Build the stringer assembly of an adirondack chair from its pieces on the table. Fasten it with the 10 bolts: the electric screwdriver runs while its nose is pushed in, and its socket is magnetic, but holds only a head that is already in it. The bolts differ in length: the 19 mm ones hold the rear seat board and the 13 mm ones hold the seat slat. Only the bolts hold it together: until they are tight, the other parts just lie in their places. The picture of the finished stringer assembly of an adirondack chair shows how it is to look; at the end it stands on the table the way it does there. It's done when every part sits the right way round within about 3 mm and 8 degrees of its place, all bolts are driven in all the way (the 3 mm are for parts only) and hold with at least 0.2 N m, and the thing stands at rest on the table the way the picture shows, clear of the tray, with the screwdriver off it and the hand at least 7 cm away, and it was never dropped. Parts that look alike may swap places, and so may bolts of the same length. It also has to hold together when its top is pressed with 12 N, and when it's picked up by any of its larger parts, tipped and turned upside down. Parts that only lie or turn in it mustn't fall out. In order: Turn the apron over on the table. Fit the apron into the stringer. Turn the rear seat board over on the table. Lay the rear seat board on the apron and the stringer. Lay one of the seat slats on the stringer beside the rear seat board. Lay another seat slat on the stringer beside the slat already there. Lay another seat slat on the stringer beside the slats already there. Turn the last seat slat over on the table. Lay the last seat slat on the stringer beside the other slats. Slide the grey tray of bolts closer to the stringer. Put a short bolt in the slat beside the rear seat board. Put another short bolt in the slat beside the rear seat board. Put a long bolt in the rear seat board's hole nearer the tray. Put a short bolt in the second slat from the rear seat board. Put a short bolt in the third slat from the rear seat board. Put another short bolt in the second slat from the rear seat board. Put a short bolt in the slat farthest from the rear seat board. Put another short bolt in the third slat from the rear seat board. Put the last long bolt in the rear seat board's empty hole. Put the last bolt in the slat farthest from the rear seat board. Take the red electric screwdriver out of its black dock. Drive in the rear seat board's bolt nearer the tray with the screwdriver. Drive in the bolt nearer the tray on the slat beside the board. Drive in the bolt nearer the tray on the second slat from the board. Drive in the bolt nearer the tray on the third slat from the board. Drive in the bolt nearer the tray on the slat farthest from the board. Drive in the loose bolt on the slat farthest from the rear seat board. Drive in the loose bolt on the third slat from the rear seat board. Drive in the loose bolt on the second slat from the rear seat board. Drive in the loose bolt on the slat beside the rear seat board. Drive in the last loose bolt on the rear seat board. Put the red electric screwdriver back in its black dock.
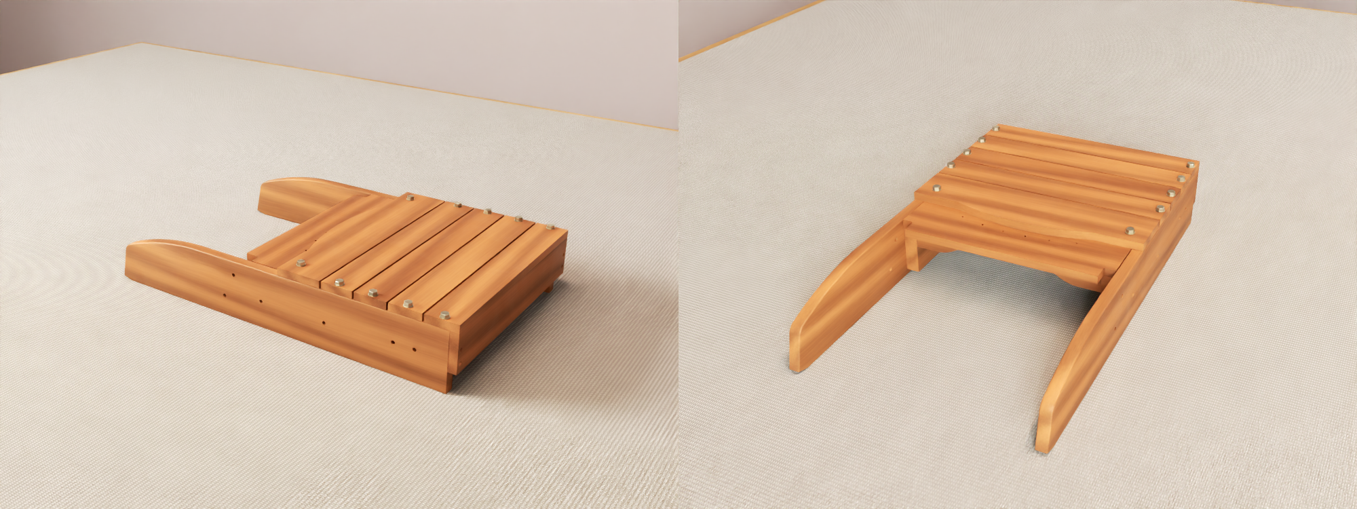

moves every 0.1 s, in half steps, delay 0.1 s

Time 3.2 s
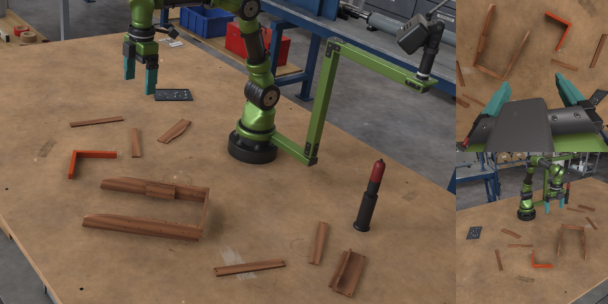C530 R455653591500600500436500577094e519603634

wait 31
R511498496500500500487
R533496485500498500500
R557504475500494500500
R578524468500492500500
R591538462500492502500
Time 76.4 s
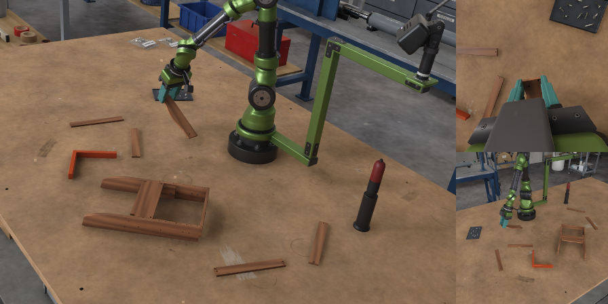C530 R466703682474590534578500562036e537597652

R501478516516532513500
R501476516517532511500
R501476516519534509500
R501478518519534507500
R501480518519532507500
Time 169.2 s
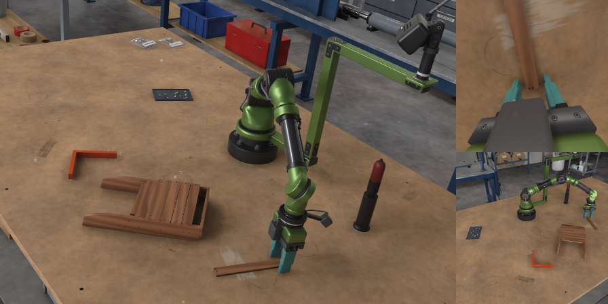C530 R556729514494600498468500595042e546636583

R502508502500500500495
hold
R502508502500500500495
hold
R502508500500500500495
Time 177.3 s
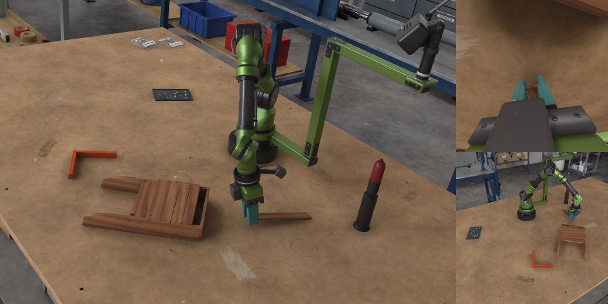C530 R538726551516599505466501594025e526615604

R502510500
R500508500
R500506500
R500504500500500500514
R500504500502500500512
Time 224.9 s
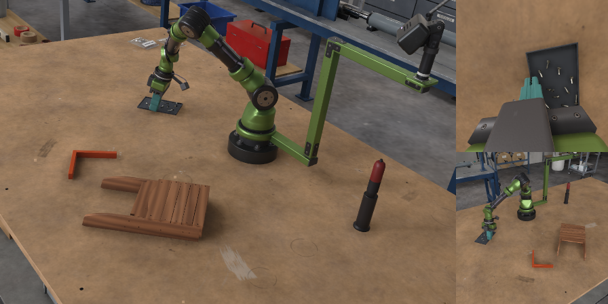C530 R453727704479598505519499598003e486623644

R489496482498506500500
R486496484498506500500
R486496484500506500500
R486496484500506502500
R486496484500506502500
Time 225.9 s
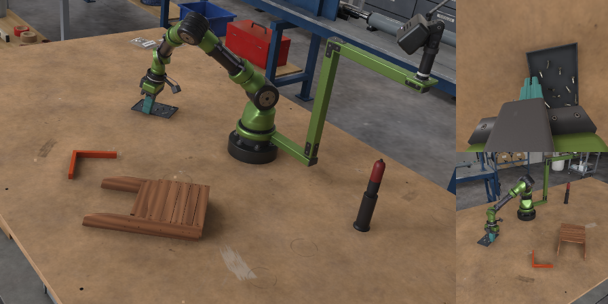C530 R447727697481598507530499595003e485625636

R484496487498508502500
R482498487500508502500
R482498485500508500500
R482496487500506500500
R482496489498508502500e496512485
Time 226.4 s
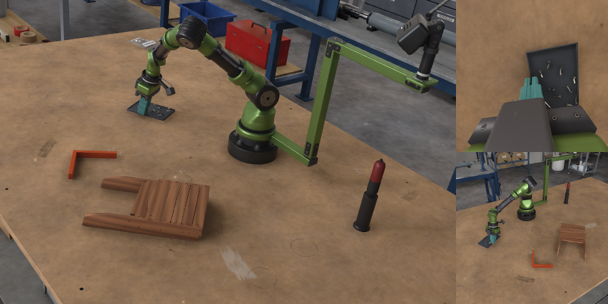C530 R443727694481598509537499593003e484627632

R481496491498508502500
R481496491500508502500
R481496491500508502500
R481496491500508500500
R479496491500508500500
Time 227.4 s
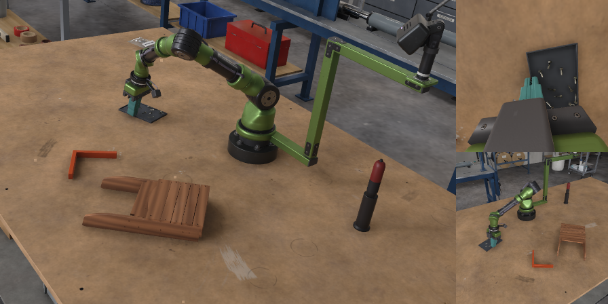C530 R435727690483598511552500585003e482634626

R481494493500508502500
R483496493500508502500
R488498496
R494500499
hold
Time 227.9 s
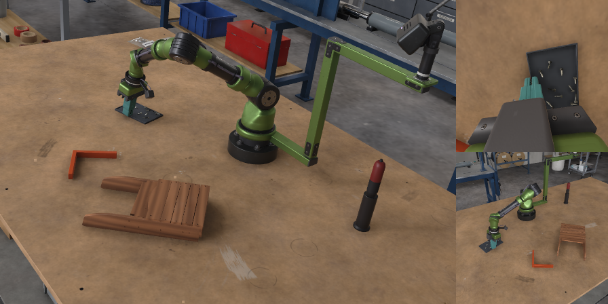C530 R432726690483598512557499582003e481636625

R498504498
hold
R498504498
R498504498
hold
hold
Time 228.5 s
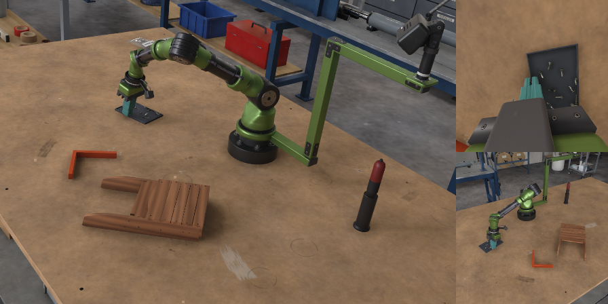C530 R432727690483598512557500582003e481636625

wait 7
R498502498500500500514
R498502498500500500509
hold
hold
hold
hold
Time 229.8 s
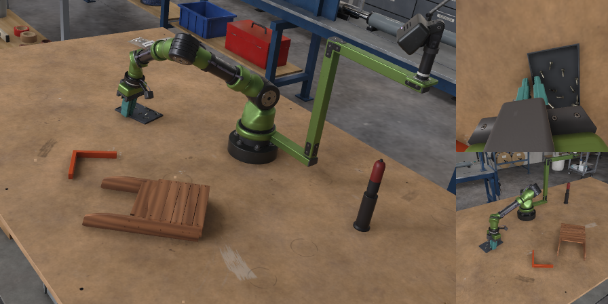C530 R431727690483598512557500582012e481636625

hold
R500496502
R500490502
R500486502
R500478502497498495500
R500462502492494489500
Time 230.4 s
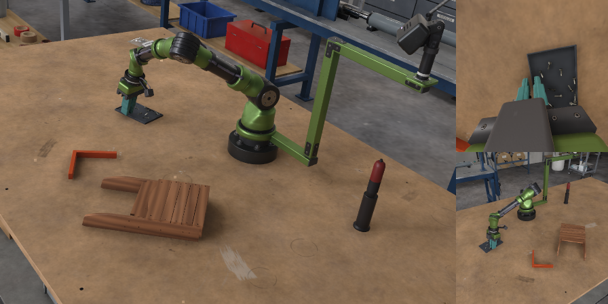C530 R431724690484598511556500583012e481635626

R503452507487490480540
R510452514484486473540
R517456523482484471540
R520460527483484469540e482506560
R520470526486488471540
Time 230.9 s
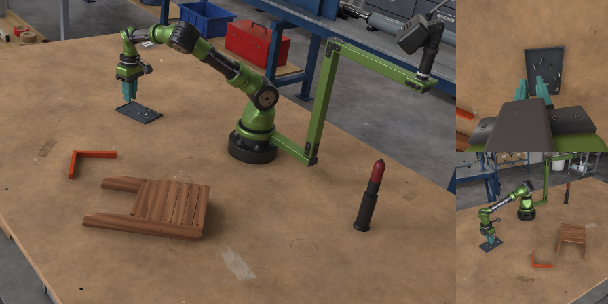C530 R435711695510599496544499590041e479633640

R517490519489490478540
R512504512492494487540
R505506505497498493531
hold
hold
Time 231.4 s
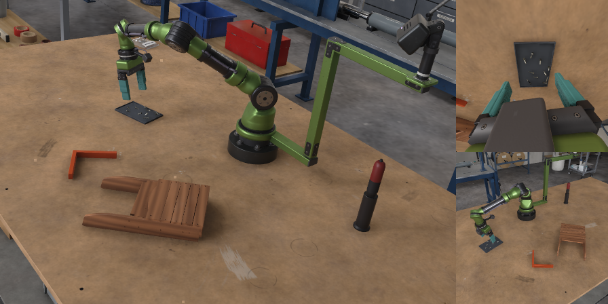C530 R437711697519598492541500591094e476635646

hold
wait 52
R500488498500500500460
R501466494500498500460
R501458494500498500460
R501476496
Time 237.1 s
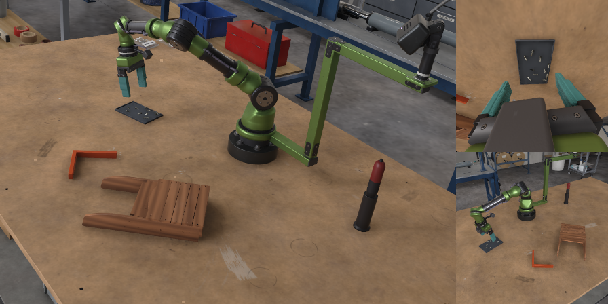C530 R437705696519598492540499592090e478632646

hold
R500500500500500500460
R500500500500500500460
R500500500500500500460
hold
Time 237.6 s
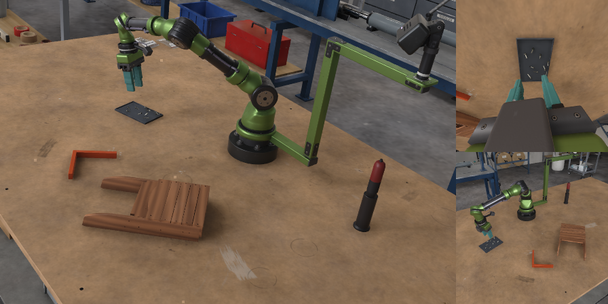C530 R437704696519598492540499592025e478632646

hold
hold
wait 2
R504502501498504500500
R514512502490520498500
R530530503480546497500
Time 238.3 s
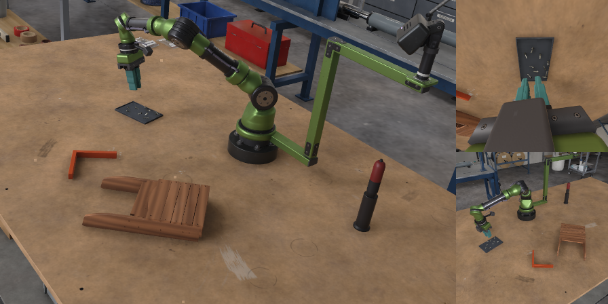C530 R439706697518597485550504587014e478632647

R544546501467574493500
R553552500455600491500
R550548504447616488500
R541536511444622485500e502518587
R531524521442618485500
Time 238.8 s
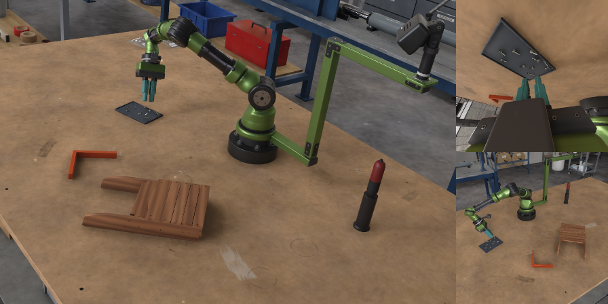C530 R452718698487578438599516498014e477637665

R522512528445606487500
R515506531453584488500e514514563
R510502526469554493500
R506500513484526497500
R501500504
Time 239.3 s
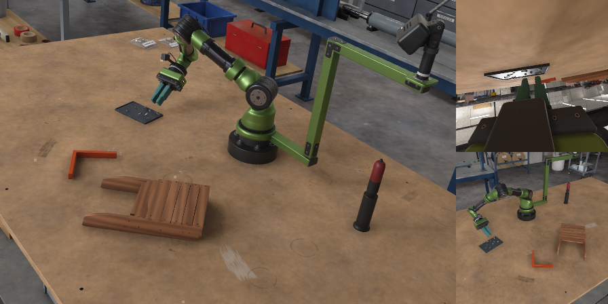C530 R455719704454559433582500443014e479640679

hold
hold
hold
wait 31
R492502487
R481504469
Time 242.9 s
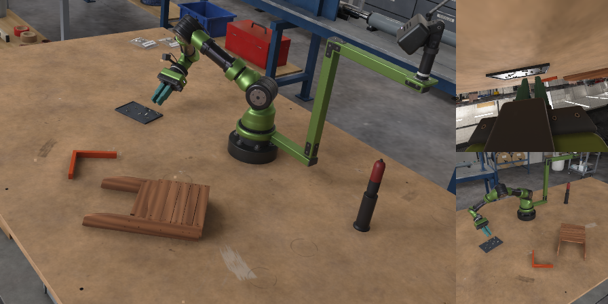C530 R454720702454559433582500443014e479640678

R474506459
R474508459
R477516468
R483524479
R490522488
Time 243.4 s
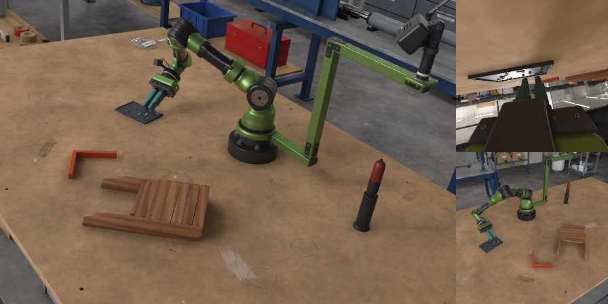C530 R448724694455559433582500443014e475642671

R495512495
R498506500
R498504502
hold
R500504500
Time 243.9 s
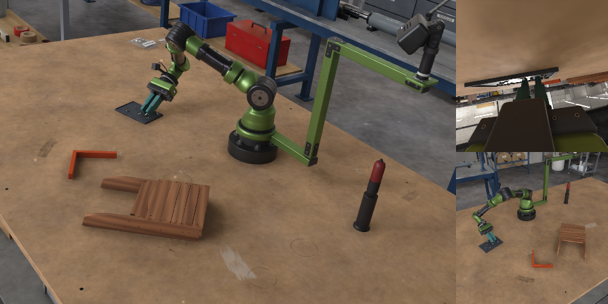C530 R447725694454559433582500443014e475644670

R500504500500500500486
hold
hold
hold
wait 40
R500490498502498498500
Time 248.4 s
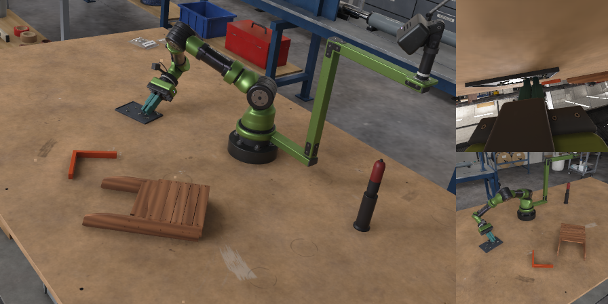C530 R447725694454559433583500443006e475644671

R500460498505496497500
R500430490509492495500
R502418472511486492500e523440443
R508428449514484490500
R518452424516482490500
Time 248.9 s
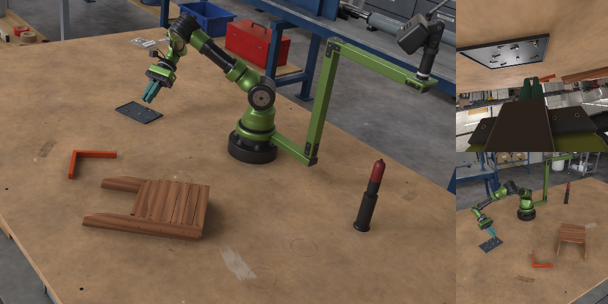C530 R448708685465569436588500452006e479631658

R523476406518480491500
R522490398518480491500e532472388
R521498396517482493500
R521500396517482493500
R522500398517482493500
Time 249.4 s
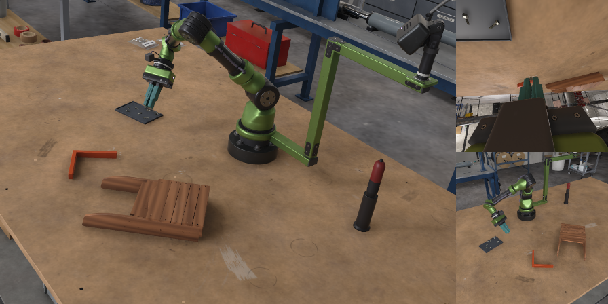C530 R454706658481581445595500468006e490623629

R524502399517482493500e559502394
R522506398519482495500
R521506396519482495500
R521504396517482495500
R523500396517482497500
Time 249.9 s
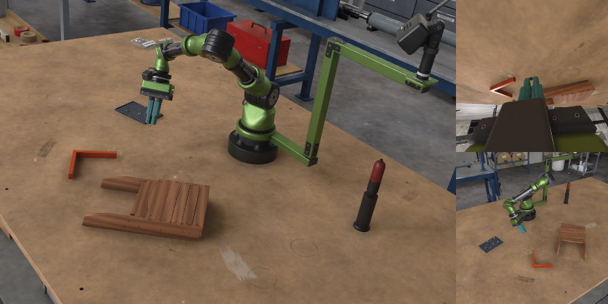C530 R459707633492590457598500483006e509626602

R524500399518482499500e589534423
R522500398518482499500
R520500398518482499500
R520502398518484499500
R520502398518484499500e573546463
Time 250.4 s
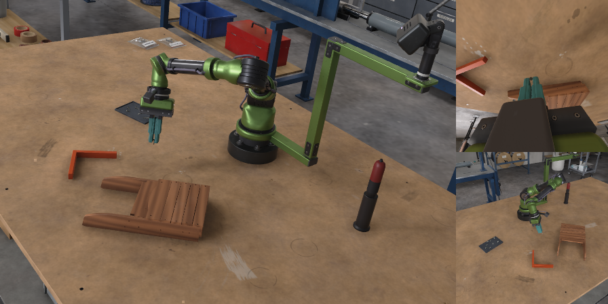C530 R466707602499597475600501500006e533636584

R520500400516482499500
R522498402518482501500
R524498401518484503500
R524498403518484503500e543538485
R521500404518482503500
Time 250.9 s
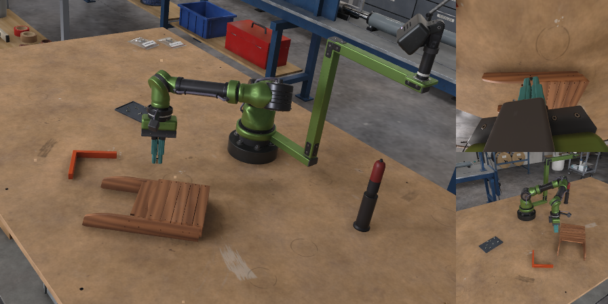C530 R472706575501600493599501516006e548647579

R521502404518482503500
R524502403516484503500
R524500403517484505500e506532491
R522500402517482507500
R520500400517482507500
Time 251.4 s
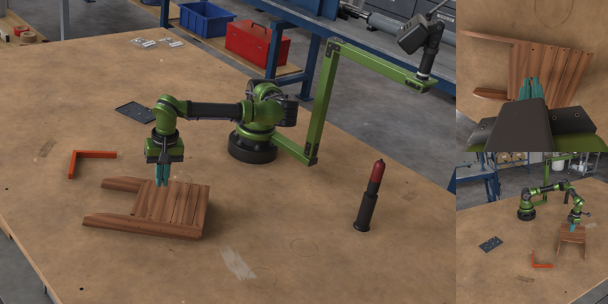C530 R478706549496599510595500532006e550655576

R520500400515484505500
R521502408515484506500
R518514424513486506500
R512522447507490505500
R506526477504494503500
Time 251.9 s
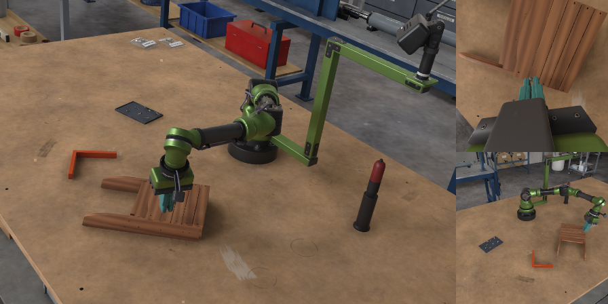C530 R482709529489597522590500543006e540661574

R501520494
hold
hold
hold
hold
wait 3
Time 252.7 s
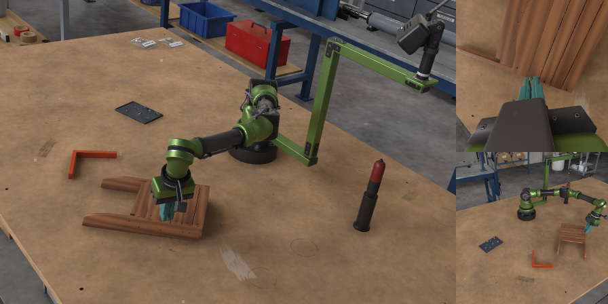C530 R482712529489597522590500544006e540663574

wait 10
R502504500
R502508498
R502510498
R502508500
R502506500
R502504500
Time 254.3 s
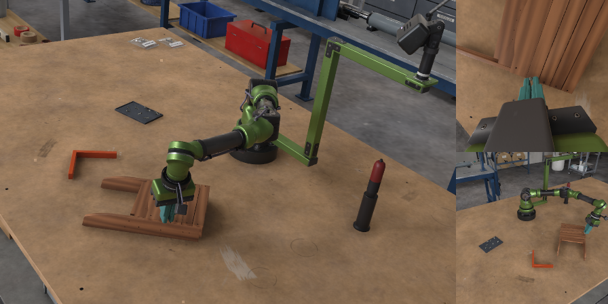C530 R483714529489597522590501544006e541664574

R500504500e502510498
R500506500
R500506500
hold
hold
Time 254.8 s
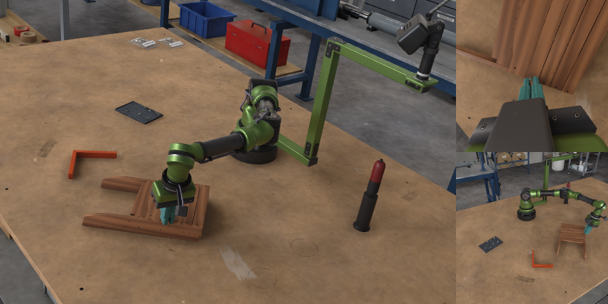C530 R483714528489597522590501544006e541665574

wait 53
R500502500500500500515
R500502500500500500505
hold
hold
hold
hold
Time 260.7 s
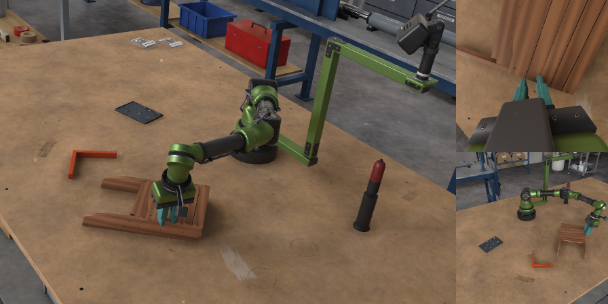C530 R483715529489597522590500544011e541665574

R500498500
R500480502
R499454504
R499438504
R499436504
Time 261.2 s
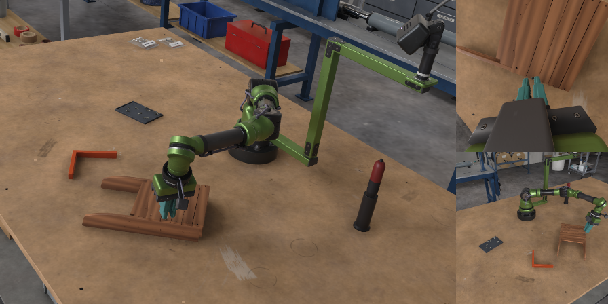C530 R483706529489597522590501544011e540660575

R499434504
R500434502
R502436502
R502444502
R502462500
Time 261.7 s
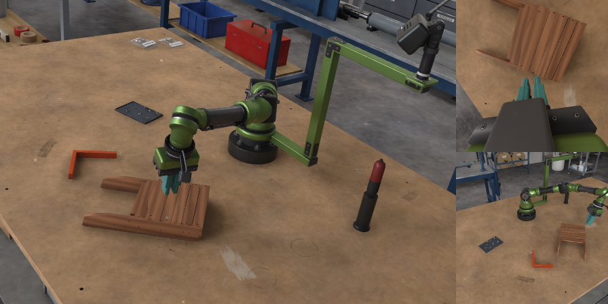C530 R483689530489597522590501544011e536651577

hold
R500498500
hold
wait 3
R493500505
R478502513500498498500
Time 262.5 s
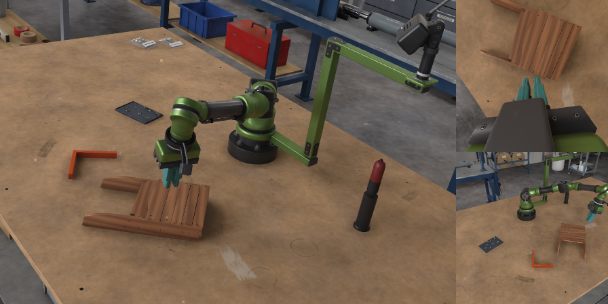C530 R483687530489597522590501544011e535650578

R460504524501496496500
R441504537503496494500
R427506553503494492500
R412510567504492490500
R402514584504488488500
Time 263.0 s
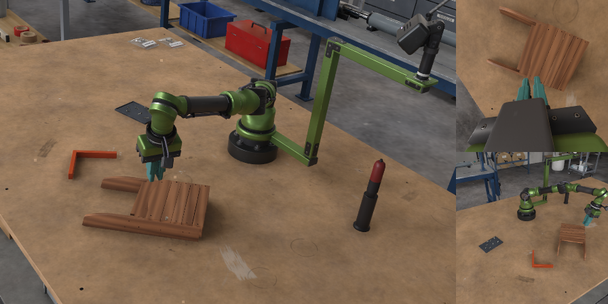C530 R468689540493597523588495548011e526648580

R395518601502486486500
R394520617503484484500e432480534
R396524631503482482500
R402528644501480482500e425478549
R412534656499476480500
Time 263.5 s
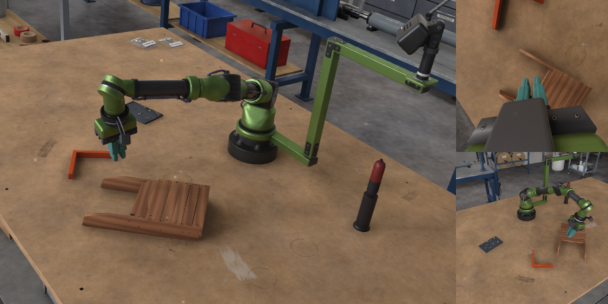C530 R438695575505597526576480561011e507644590

R425536664497472479500e429476564
R440538671495468479500
R454540671491466478500e439474579
R469542667489464478500e442474586
R484540662487460480500e451474589
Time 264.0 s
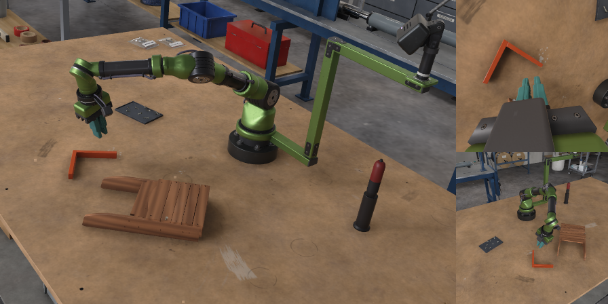C530 R424705617517596524553471580011e489637610

R496538651485456481500e461474589
R506536641484454483500e469474590
R514534630484454487500e480474590
R520530617482454489500e488474587
R522526603481452491500e495476582
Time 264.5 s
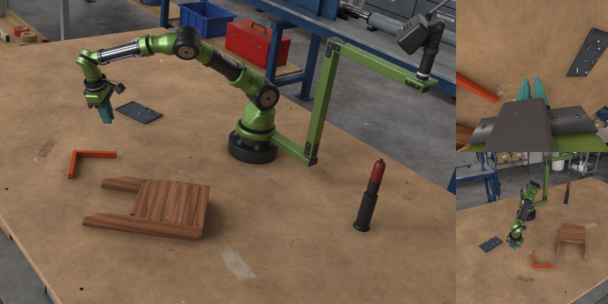C530 R425716659524596517506481598011e481631635

R522522591483452495500e502478577
R522518578484456497500e507478572
R520514568486458500500
R517512557488460502500e515482557
R516508549489462502500
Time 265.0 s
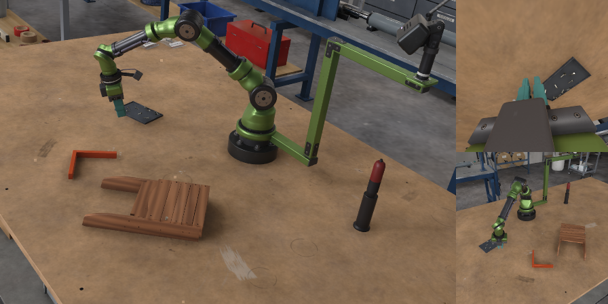C530 R431721679520597512465496593011e483625653

R514504541491468503500e517486545
R511504532493472503500
R510502526495476503500
R507500519497482504500e512492524
R504500513498490502500
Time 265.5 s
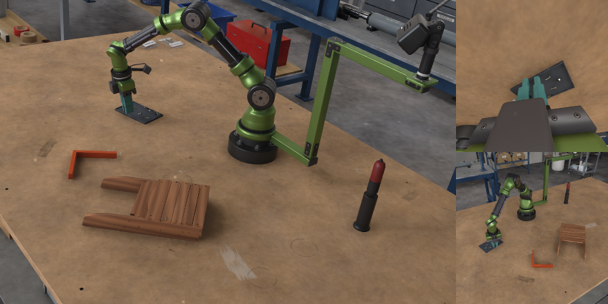C530 R434722688514598511442499582011e487622662

R501500506498494500500
R500500502
hold
hold
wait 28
R505502505
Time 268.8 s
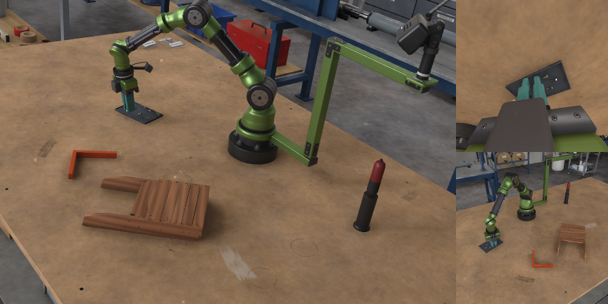C530 R434722689514598510440500580011e488622664

R524504516500502500500
R539506524
R544508527e518484503
R541512525500502500500
R529518519
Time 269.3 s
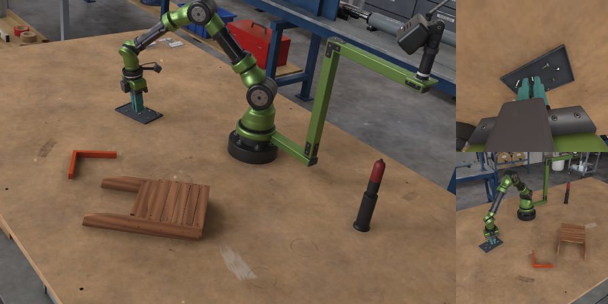C530 R443724694514598510441500581011e491619665

R518522515
R509516508
R504508503
R502504500
R500504500
